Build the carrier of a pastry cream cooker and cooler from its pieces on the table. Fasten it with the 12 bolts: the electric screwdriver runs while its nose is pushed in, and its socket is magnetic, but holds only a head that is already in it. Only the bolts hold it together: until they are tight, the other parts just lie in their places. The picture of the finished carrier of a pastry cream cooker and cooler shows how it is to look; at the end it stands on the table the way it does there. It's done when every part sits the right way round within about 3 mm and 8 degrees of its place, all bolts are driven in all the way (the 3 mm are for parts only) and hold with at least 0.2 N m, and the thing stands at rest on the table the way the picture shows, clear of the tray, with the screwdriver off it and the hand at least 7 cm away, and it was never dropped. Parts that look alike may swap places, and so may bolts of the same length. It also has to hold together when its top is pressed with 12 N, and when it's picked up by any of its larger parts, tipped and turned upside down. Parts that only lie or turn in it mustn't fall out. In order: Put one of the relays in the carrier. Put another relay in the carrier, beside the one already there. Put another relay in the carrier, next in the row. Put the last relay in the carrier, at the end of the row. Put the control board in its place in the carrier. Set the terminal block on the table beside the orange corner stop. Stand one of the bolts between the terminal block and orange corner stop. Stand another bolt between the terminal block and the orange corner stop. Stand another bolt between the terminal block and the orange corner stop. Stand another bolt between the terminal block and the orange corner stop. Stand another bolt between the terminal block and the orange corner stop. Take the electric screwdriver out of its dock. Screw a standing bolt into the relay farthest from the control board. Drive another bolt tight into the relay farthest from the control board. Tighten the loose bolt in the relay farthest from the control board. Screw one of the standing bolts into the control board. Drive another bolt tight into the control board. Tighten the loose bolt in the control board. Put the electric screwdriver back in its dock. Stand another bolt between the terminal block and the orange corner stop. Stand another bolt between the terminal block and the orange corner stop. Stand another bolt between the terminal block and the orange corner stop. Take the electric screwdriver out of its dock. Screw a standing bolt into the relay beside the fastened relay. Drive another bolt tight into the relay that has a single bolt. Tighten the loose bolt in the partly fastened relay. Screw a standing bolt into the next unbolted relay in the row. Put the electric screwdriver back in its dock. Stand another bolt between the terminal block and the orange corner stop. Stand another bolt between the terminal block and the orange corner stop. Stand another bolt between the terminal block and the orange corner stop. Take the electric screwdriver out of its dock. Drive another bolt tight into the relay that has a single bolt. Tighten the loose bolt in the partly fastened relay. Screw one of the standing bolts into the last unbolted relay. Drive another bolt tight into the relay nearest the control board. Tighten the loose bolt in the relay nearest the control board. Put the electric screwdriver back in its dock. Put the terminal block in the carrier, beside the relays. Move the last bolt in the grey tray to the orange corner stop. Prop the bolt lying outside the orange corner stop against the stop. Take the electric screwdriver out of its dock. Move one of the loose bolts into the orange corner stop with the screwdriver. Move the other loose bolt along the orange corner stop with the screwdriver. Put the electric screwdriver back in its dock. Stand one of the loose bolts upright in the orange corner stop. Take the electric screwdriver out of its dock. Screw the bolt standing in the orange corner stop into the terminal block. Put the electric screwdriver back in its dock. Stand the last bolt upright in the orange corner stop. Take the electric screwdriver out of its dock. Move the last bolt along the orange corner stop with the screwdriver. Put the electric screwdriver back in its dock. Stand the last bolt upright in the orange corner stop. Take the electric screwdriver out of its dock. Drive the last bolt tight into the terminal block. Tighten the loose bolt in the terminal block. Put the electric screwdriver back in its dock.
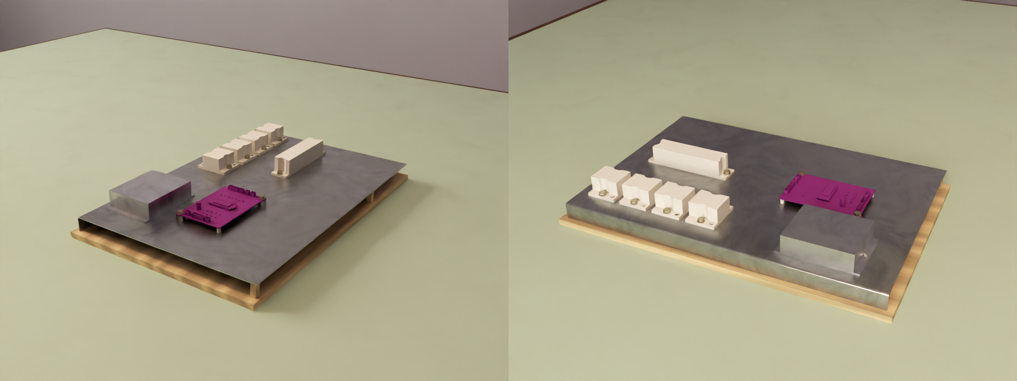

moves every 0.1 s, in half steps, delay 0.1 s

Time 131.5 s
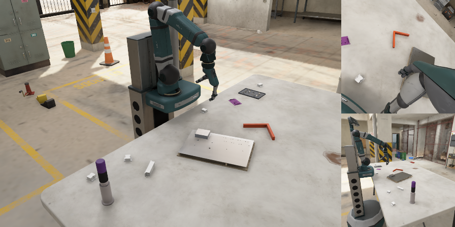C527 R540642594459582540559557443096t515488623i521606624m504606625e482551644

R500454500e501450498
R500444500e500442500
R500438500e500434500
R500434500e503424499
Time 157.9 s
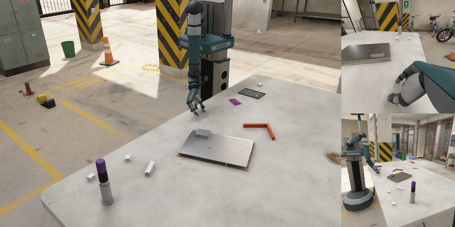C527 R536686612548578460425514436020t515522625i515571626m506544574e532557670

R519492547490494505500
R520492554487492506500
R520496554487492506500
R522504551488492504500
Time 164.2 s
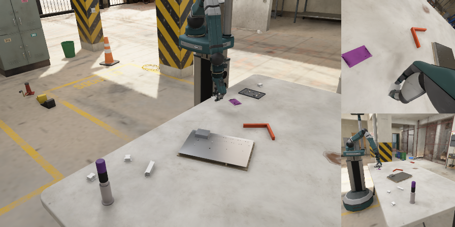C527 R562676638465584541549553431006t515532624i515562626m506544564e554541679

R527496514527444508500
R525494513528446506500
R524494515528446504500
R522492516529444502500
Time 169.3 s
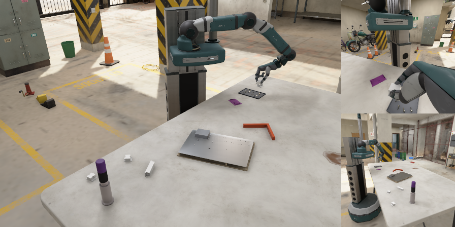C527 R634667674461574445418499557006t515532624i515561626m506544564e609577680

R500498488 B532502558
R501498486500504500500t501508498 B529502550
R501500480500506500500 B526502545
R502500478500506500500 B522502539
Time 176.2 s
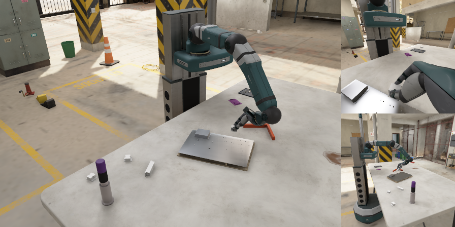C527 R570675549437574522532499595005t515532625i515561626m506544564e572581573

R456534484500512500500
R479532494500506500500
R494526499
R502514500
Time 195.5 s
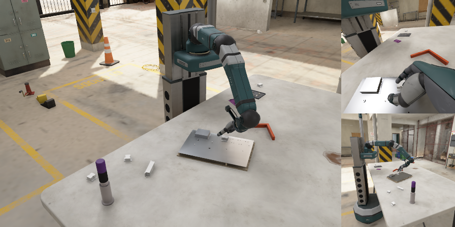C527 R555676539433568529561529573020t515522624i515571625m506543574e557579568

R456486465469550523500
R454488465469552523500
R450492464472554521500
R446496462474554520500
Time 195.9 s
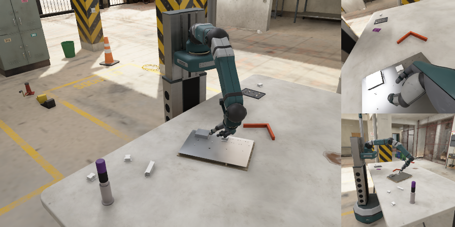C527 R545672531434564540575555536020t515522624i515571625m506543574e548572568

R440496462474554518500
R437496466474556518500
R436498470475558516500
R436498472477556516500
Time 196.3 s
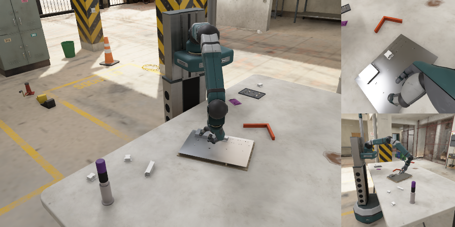C527 R533672524445564554572569492020t515522624i515571625m506543574e538568568

R436498474477556514500
R436496474477558512500
R431496475477558512500
R427498476476558510500
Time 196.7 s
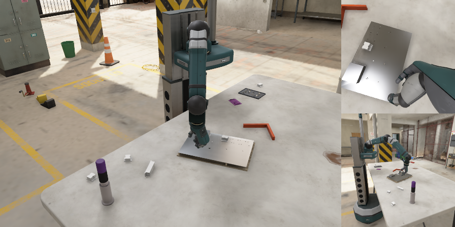C527 R517671518467570563548570448020t515522624i515571625m506543574e525563570

R425498476476558510500
R426498480476560508500
R426498482477560506500
R426498484477558506500
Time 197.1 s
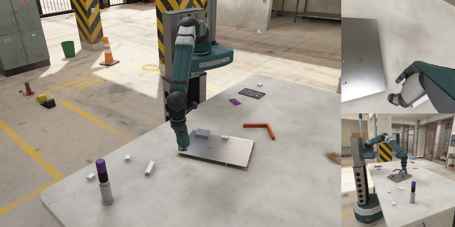C527 R502671513490579560513561422020t515522624i515571625m506543574e516559573

R425500486477558504500
R423500490475558504500
R420500491473558503500
R422500494473558501500
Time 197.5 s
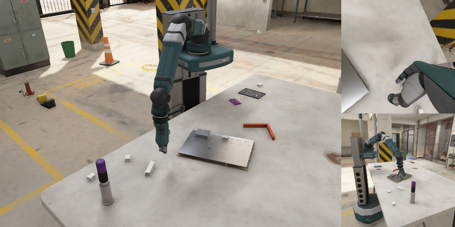C527 R488672509510588547479548415020t515522624i515571625m506543574e509557576

R421498496474558499500
R419498497472558499500
R418504501470556498500
R419508508470556497500
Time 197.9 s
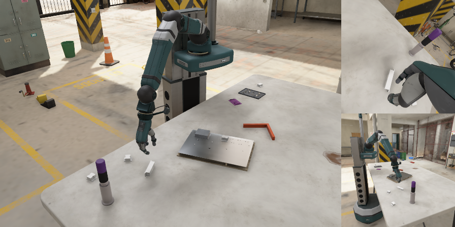C527 R469672507527595516438530427020t515522624i515571625m506543574e500555581

R419514511470556497500
R416520513468554496500
R414526513464554495500
R414532513463554493500
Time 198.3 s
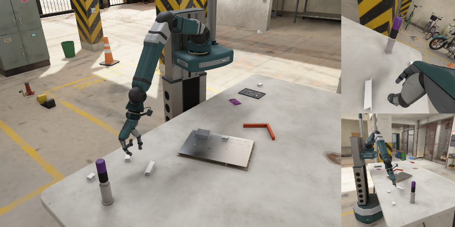C527 R454674507530594486416519449020t515522624i515571625m506543574e494556584

R417540517465550493500
R425546521467544494500
R438542519470536495500
R453532512476526498500
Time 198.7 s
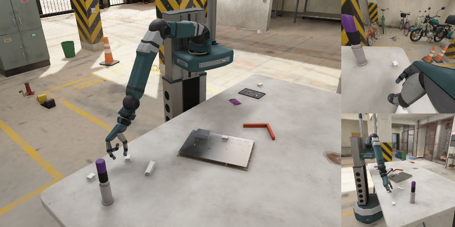C527 R435683509522583449403515483020t515522624i515571625m506543574e484568586

R470520509486516499500
R487510504494506499500
R495502503
hold
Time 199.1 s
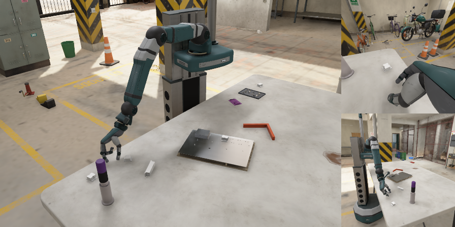C527 R429686510517578440402515491020t515522624i515571625m506543574e482572587

hold
R500500500
hold
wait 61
R496494509498502502500
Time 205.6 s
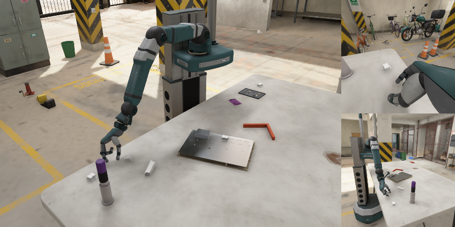C527 R429686510517578440402515491020t515522624i515571625m506543574e482572587

R488478530495506503500
R480464553495508505500
R472464576493512505500
R467472592491516506500
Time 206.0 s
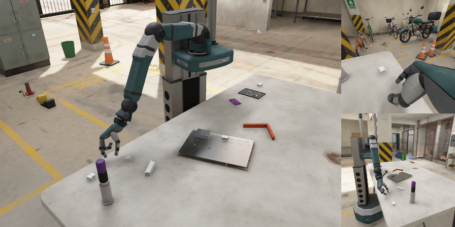C527 R427682516513577437401512494020t515522624i515571625m506543574e481567590

R466482597491516506500
R467490600492518509500
R469492600492518509500
R471494600493518507500
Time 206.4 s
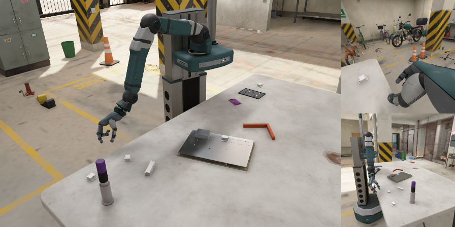C527 R418677540499572431400506508020t515522624i515571625m506543574e474559600

R476492595493518507500
R483490582493514507500
R490490563495510507500
R494492542497508504500
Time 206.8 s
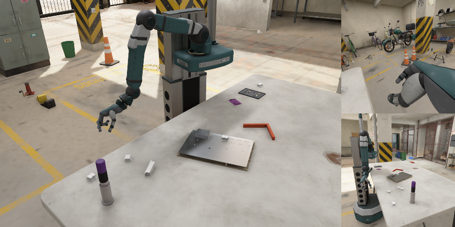C527 R413675557488568428402502518020t515522624i515571625m506543574e470557606

R496496520
R499498504
hold
hold
hold
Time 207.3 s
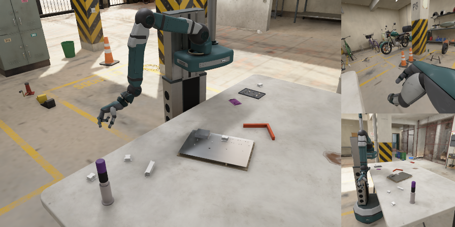C527 R413674562485567428402501522020t515522624i515571625m506543574e469556609

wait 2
B495500500
B483500500
B467500500
B454500500
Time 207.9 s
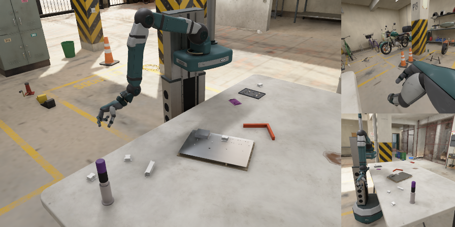C527 R411674566484567428402501522020t515522624i515571625m506543574e468556611

B448500500
B449500500
B457500500
B470500500
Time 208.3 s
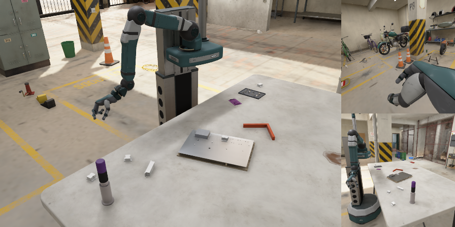C527 R399674588485567428402501522020t515522624i515571625m506543574e455556634

B487500500
R498500500 B498500492
R487500514500504502500 B501500477
R471500540500508502500 B500500460
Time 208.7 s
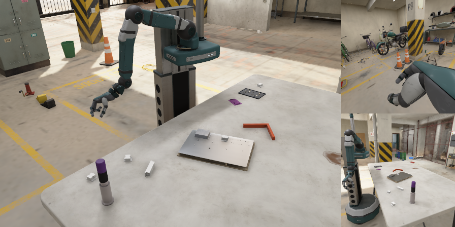C527 R393674595481567428403500526020t515522624i515571625m506543574e451556639

R459500556500512500500 B500500446
R463500554500512500500 B500500437
R475500544500510500500 B500500434
R487500532500506500500 B500500436
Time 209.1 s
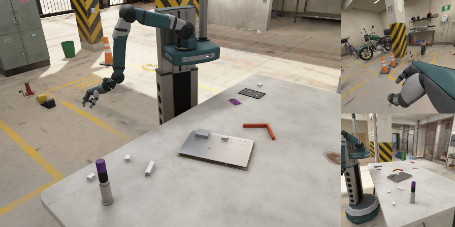C527 R372674630463567436413500550020t515522624i515571625m506543574e441556658

R496500514 B500500442
R505500490500498500500 B500500454
R512500466500494500500 B500500469
R516500447500490500500 B501500487
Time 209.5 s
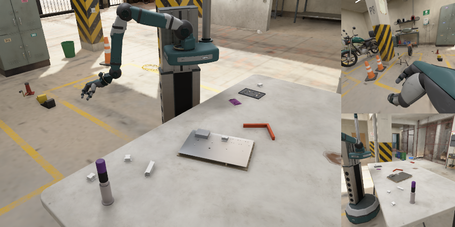C527 R365674649455567441421500561020t515522624i515571625m506543574e437556667

R521500432500486500500 B506500505
R525500422500484500500 B516500522
R529500418500484500500 B529501539
R530500421500484500500 B540502553
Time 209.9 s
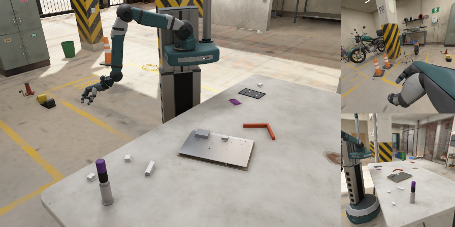C527 R372674626463567436413501550020t515522624i515571625m506543574e439556657

R532500430500486500500 B547503562
R529498450500490500500 B552503566
R521498468500492500500 B553503567
R513500482 B551503565
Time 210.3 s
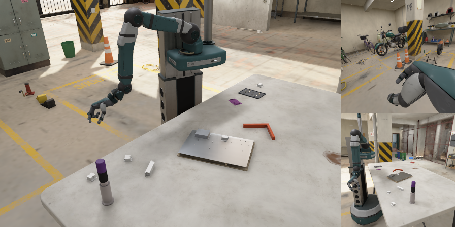C527 R405674562485567428402500521020t515522624i515571625m506543574e460556608

R504500496 B546503559
R492498513500502500500 B538502549
R477498526500506500500 B527501534
R463500539498510500500 B514501518
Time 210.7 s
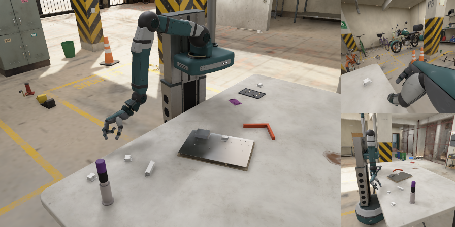C527 R428674533495568427400500507020t515522624i515571625m506543574e475556588

R456500547498512500500 B505501510
R469500533500508500500 B500501519
R499498504500500500500 B499501537
R530500473500492500500 B500501551
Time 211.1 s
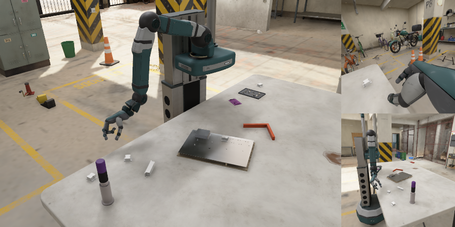C527 R431674530496567426400500506020t515522624i515571625m506543574e479556584

R542500467500490500500 B500501555
R531500479 B500501551
R503498497 B499501537
R473500516500506500500 B499501518
